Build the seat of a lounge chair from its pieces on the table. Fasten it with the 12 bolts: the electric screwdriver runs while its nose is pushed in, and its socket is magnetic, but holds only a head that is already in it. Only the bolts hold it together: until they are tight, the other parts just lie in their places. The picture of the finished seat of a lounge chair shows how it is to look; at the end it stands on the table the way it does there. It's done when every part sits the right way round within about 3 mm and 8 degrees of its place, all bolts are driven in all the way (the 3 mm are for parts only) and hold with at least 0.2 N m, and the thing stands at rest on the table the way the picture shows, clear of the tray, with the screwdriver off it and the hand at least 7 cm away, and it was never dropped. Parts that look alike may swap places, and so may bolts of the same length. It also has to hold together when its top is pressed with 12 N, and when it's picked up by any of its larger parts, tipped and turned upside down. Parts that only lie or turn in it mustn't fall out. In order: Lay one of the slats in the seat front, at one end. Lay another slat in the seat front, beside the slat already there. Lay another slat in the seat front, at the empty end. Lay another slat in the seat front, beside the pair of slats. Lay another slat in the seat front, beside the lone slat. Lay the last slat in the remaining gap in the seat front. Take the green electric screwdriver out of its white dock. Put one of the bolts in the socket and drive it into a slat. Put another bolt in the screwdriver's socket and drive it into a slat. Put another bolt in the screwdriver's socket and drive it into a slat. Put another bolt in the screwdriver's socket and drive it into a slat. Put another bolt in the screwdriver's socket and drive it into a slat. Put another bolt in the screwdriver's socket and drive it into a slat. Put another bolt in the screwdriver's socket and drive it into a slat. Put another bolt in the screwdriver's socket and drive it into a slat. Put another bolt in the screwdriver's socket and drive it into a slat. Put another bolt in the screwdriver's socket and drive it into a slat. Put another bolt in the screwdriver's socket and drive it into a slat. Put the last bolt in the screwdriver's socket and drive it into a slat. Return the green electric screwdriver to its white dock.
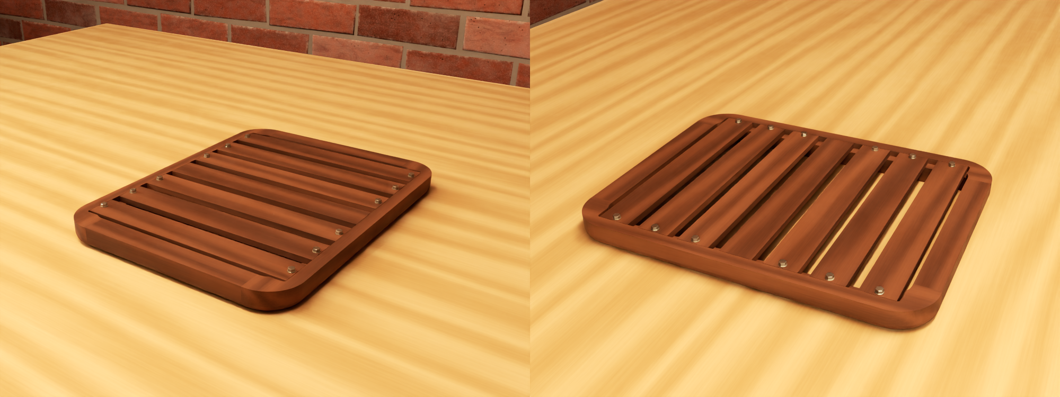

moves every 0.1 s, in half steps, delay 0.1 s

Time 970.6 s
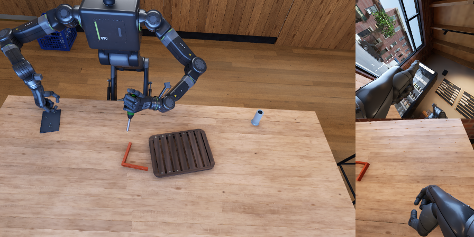C553 R362741452555580526467549419004t517533607i518561608m506543574r490540566l478540559e292700521 L452693429405478522512540591000t565405579i522465569m505468566r489473560l472461573e536719505

R474520529507546541500 L579512446509470496500
R472524530505548540500 L579514446511468498500
R470526531501550538500 L580516447511468498500
R470526534499552534500 L580516450511470498500e509502518
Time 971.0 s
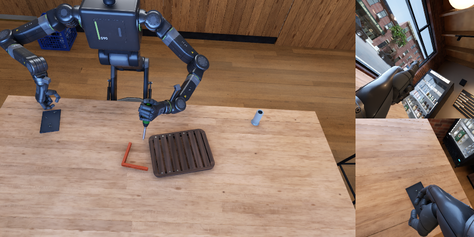C553 R356746456538592513431537438004t517533607i518561608m506543574r490540566l478540559e294701518 L467697416402478500493533594000t565405579i522465569m505468566r489473560l472461573e539718509

R471530536494552530500 L580514447509468496500
R471532536488552529500 L578516447509468496500
R471532536484554527500e513526494 L578516444511468498500
R471532536483554525500 L580516443511468498500
